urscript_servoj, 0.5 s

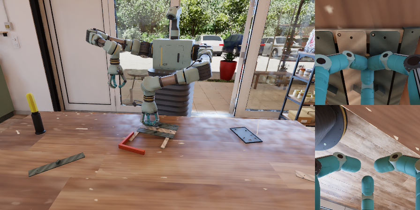R joints 120 61 -122 131 -110 92 -68, 367 -290 174, 0 0 -100, 28 -96 0, 21, tips 0 -19 133, 16 9 132, -16 10 133. L joints 84 7 -105 83 -121 88 -100, 492 -23 16, 0 1 -100, -88 -47 0, 0, tips 0 8 133, 7 -4 134, -6 -4 134. Torso joints 318. Base. Camera 1333 279 511, -88 -27 -38, -30 95 2
servoj([2.1024, 1.0611, -2.1279, 2.2896, -1.9199, 1.6045, -1.1874]) # right
rq_move(216) # right
set_thumb([0.000, -0.019, 0.133]) # right
set_index([0.016, 0.009, 0.132]) # right
set_middle([-0.016, 0.010, 0.133]) # right
servoj([1.4588, 0.1188, -1.8274, 1.4547, -2.1113, 1.5404, -1.7381]) # left
rq_move(255) # left
set_thumb([0.000, 0.008, 0.133]) # left
set_index([0.007, -0.004, 0.134]) # left
set_middle([-0.006, -0.004, 0.134]) # left
set_torso([0.318])
set_base([0.000, 0.000, 0.0000])

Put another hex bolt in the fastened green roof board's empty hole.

rq_move(215) # right
set_middle([-0.017, 0.009, 0.133]) # right
servoj([1.4487, 0.1233, -1.8259, 1.4526, -2.1119, 1.5303, -1.7394]) # left
set_thumb([0.000, 0.005, 0.132]) # left
set_index([0.003, -0.002, 0.131]) # left
set_middle([-0.003, -0.002, 0.131]) # left
set_base([0.000, 0.000, -0.0005])
